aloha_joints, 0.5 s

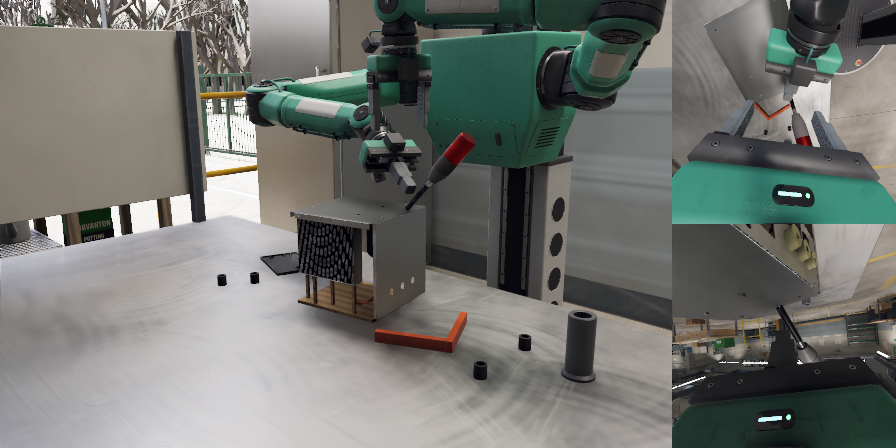R joints 83 28 -97 121 -142 34 -134, 496 113 234, 32 80 -50, -94 35 -5, 0. L joints 109 33 -91 109 -72 94 147, 505 97 353, -1 -1 -100, -94 33 0, 86. Torso joints 622. Camera 1343 864 438, -64 -73 -24, -75 67 -3
[1.898, 0.581, -1.583, 1.911, -1.255, 1.632, 2.571, 0.78, 1.455, 0.496, -1.689, 2.116, -2.477, 0.601, -2.331, 0.00, 0.622]

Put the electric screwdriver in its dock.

[1.906, 0.579, -1.568, 1.903, -1.243, 1.650, 2.570, 0.78, 1.977, 0.335, -2.248, 1.975, -2.061, -0.132, -2.571, 0.00, 0.612]
